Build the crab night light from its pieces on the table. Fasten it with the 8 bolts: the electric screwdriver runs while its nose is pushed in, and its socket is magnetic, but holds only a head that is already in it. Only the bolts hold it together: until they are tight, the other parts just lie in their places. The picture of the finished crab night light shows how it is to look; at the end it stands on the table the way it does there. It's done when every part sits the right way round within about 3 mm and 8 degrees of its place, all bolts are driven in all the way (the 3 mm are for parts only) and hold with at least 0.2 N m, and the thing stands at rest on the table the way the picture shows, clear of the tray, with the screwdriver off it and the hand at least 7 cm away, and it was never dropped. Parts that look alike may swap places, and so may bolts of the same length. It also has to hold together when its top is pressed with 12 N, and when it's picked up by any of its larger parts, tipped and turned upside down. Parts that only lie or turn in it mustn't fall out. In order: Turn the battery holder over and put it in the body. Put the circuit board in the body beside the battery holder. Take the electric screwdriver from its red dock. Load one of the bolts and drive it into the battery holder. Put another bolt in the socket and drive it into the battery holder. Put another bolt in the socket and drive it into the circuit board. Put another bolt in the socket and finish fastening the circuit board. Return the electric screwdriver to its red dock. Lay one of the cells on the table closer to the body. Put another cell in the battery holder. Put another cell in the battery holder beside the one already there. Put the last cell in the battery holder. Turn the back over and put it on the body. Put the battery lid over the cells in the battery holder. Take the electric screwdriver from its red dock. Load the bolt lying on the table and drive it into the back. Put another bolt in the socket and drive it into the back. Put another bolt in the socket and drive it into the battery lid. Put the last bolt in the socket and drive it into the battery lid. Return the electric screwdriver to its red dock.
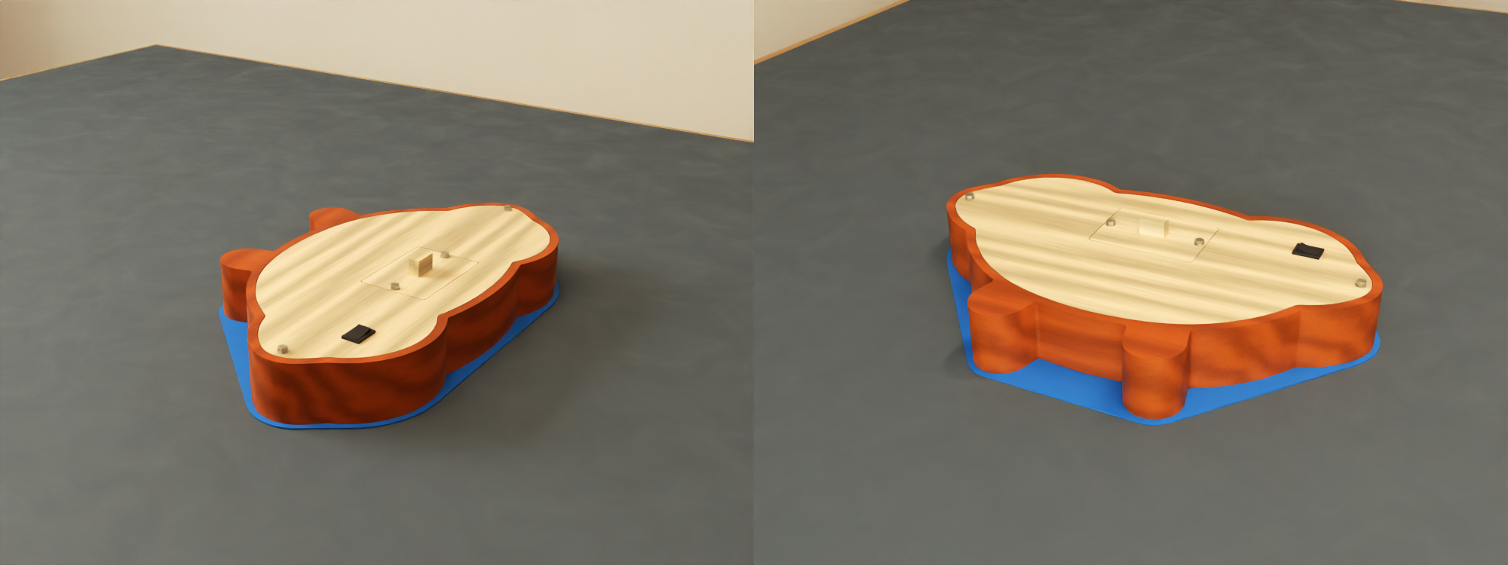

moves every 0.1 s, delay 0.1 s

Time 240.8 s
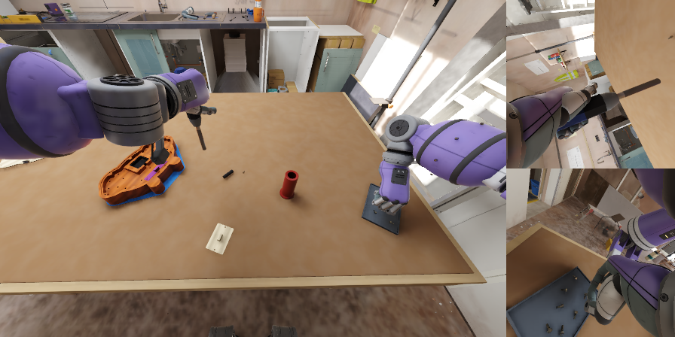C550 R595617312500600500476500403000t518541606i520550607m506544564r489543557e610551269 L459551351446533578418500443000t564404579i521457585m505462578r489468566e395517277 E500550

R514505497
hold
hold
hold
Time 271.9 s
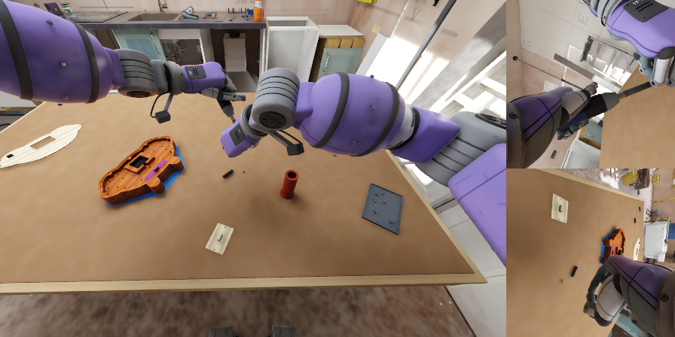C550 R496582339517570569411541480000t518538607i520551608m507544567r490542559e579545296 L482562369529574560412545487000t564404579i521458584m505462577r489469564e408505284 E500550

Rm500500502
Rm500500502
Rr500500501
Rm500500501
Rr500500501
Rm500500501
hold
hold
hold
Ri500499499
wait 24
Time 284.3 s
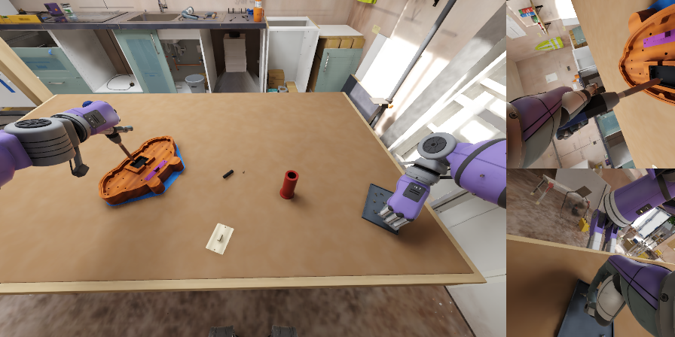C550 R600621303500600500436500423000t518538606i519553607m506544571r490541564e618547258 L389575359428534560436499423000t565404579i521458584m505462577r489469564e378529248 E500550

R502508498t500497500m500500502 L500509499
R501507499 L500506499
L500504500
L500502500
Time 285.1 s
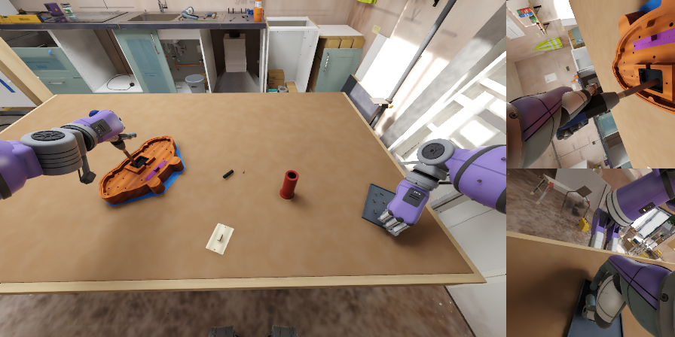C550 R601624301500600500436500423003t518534606i518560607m506544574r490540566e618548257 L388580358428534560436499423000t565404579i521458584m505462577r489469564e379530250 E500550

L501501500
Lr499498495
hold
hold
Lm500499495
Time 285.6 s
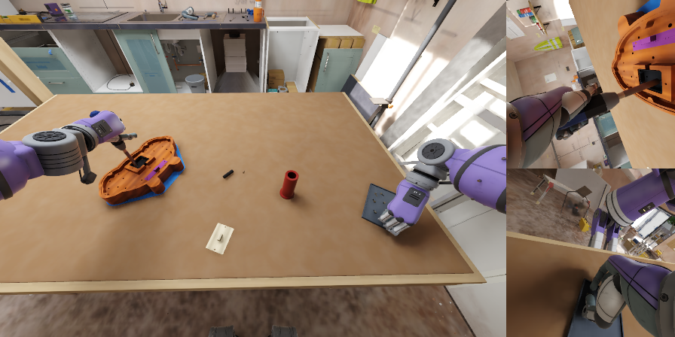C550 R601624302500600500436500423003t518533606i518560608m506544574r490540566e618548257 L388581359428534560436499423000t564404579i521458584m505462577r488469564e379530250 E500550

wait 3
Li500501495
hold
hold
Ri499502502 Lm500499495r500497495
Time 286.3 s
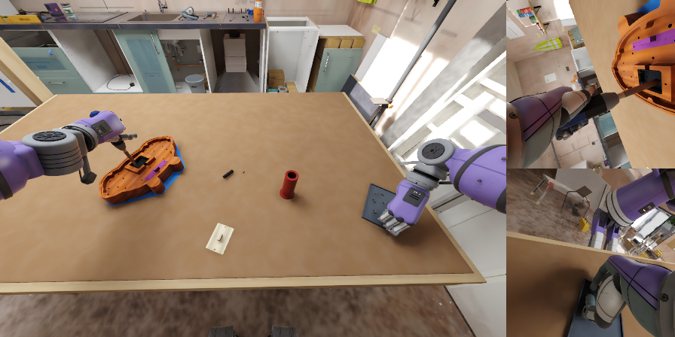C550 R601624302500600500436499423003t518533606i518560608m506544574r490540566e618548257 L388581359428534560436499423000t564404579i521458584m505463577r488469563e379530250 E500550

hold
hold
R500503500
Lm500499495
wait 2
R500502500
R500501500
R500500500t500504500i500496500
Rt500505500i501495500
Ri501494499
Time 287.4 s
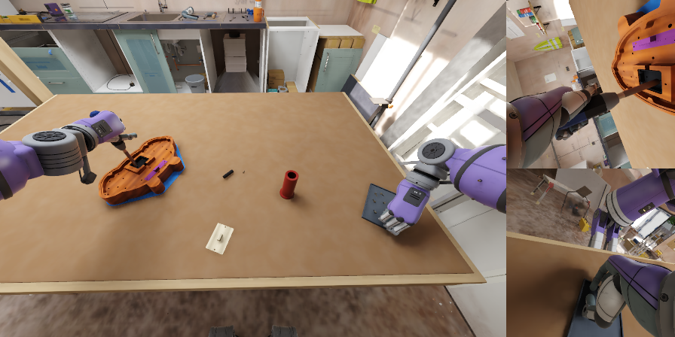C550 R601624302500600500436499423003t518534606i518560609m506544574r490540566e618548257 L388581359428534560436499423000t564404579i521458584m505463577r489469563e379530250 E500550

Ri501494499
Rt500501500i501495499
Rt500498499i500499499
Rt500500498i500498498m500500497r500500497
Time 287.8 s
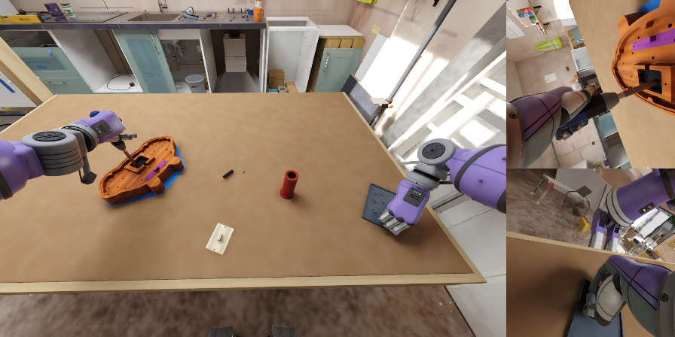C550 R601624301500600500436500423000t518537607i519554609m506544574r490540566e618548257 L388581359428534560436499423000t564404579i521458584m505463577r489469563e379530250 E500550

hold
Rt500503499i500497500m500500497r500500497
Ri500497499m500500497r500500497
Rm500500497
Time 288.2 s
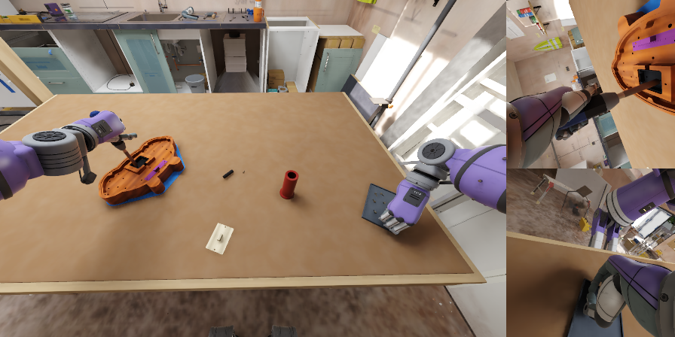C550 R601624302500600500436500423000t518538605i519552607m506544571r490540563e618548257 L388581359428534560436499423000t564404579i521458584m505463577r489469563e379530250 E500550

Rm500500497r500501498
hold
Ri500499500r500501499
Rt500502500
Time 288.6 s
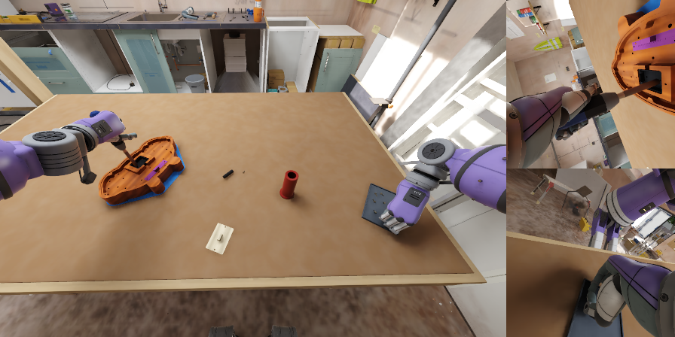C550 R601624302500600500436500423000t517538605i519551607m506544568r490541561e618548257 L388581359428534560436499423000t564404579i521458584m505463577r489469563e379530250 E500550

hold
Ri500498500
hold
hold
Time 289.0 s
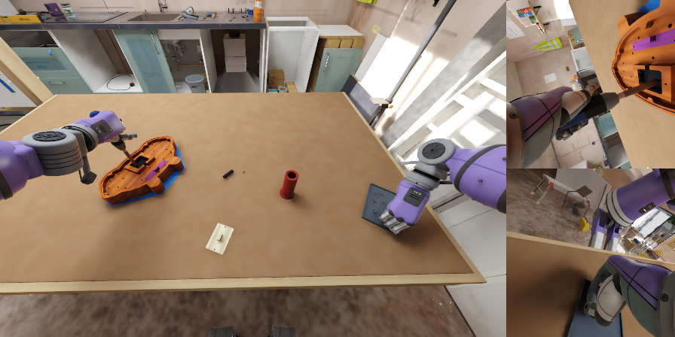C550 R601624302500600500436500423000t517539606i519551607m506544567r490541560e618548257 L388581359428534560436499423000t564404579i521458584m505463577r489469563e379530250 E500550

Rt500503499
Ri500498499
hold
hold
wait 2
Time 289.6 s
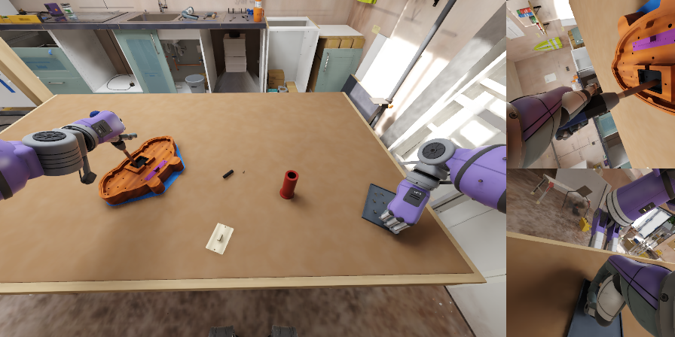C550 R601624302500600500436500423000t517539606i519550607m506544567r490541560e618548257 L388581359428534560436499423000t564404579i521458584m505463577r489469563e379530250 E500550

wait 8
Rt501502499
Rt501500500i500502500m500500502r500500502
Rt500496500i499507500r500499505
Rt500495501i499509501m500500502r500499505
Rm500500502r500499504
